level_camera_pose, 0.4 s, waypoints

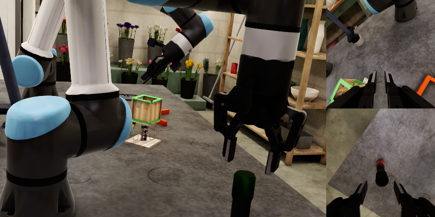R 154 208 551, 0 100 0, -83 0 55, 59. L -33 254 1345, -67 71 -22, 13 41 90, 18. Camera 439, 3 26 97, 100 -10 0
R539552388500600500417500555059 L492563586433571478513541590018

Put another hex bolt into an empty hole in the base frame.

R538552388500600500417500555059 L484568609447583483544544579017
